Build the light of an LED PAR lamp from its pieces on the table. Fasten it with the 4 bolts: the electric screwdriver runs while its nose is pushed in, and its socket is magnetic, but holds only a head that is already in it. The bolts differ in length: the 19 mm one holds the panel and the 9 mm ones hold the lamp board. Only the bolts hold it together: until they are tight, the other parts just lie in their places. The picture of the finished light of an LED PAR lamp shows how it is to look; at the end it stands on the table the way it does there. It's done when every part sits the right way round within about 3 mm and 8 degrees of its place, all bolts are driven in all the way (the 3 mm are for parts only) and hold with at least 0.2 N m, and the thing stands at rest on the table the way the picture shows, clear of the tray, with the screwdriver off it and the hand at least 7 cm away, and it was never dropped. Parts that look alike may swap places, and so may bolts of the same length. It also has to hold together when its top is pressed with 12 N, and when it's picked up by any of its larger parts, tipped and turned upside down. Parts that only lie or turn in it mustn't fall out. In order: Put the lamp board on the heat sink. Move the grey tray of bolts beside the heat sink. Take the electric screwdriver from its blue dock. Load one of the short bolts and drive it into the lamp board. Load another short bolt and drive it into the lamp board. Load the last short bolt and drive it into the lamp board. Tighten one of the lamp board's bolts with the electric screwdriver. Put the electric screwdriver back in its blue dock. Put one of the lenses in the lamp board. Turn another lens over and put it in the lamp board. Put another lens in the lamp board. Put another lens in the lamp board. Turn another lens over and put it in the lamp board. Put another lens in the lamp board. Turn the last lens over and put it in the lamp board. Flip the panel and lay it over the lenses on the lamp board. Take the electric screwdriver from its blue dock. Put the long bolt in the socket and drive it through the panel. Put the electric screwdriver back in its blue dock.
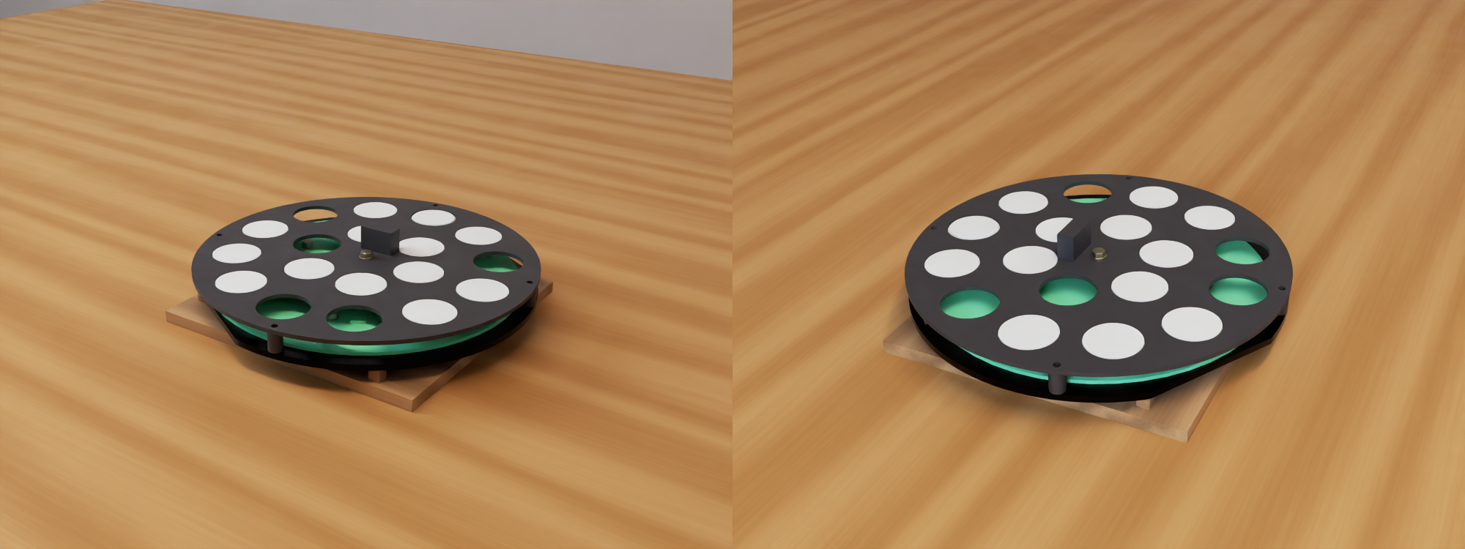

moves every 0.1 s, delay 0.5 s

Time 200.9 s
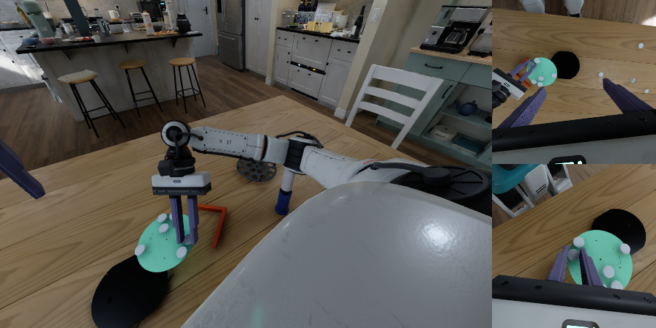C542 R459620298500581442400502504025e532577337 L425549274504600500431503428128e400504206 E452542

hold
hold
hold
hold
hold
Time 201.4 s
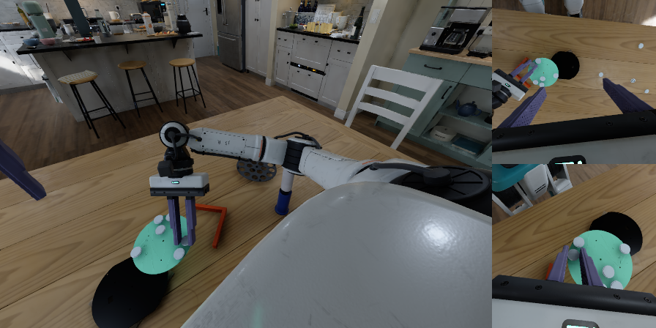C542 R460620299500582443400505507025e534576337 L425550274504600500431502428128e400504205 E452542

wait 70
Re501497502
Re502487507
Re503477511
Re503473511
Re502474509
Re501474508
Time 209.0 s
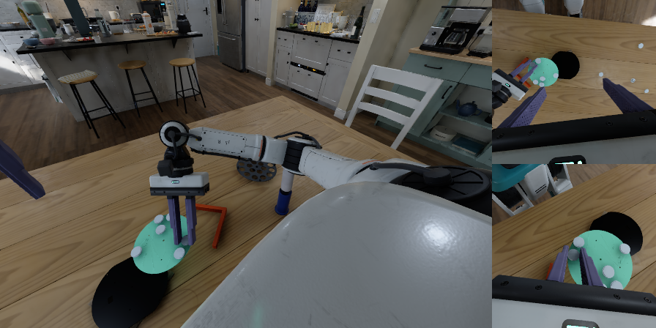C542 R460620299500582443400505507025e534576337 L425549274504600500431502428128e400504205 E452542

Re500475507
Re499475506
Re497475505
Re496475504
Re496475503
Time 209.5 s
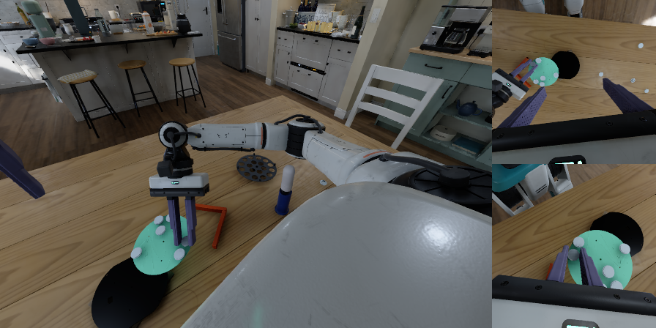C542 R460620298500582443400505507025e535562342 L425550274504600499431502428128e400504205 E452542

Re495475502
Re493475501
Re492475499
Re493478499 Le500499500
hold
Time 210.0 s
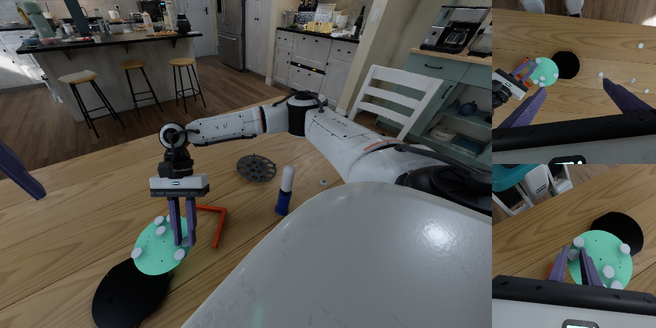C542 R460620299500582443400505507025e533549345 L425550274504600499431502428128e400504205 E452542

hold
hold
hold
hold
hold
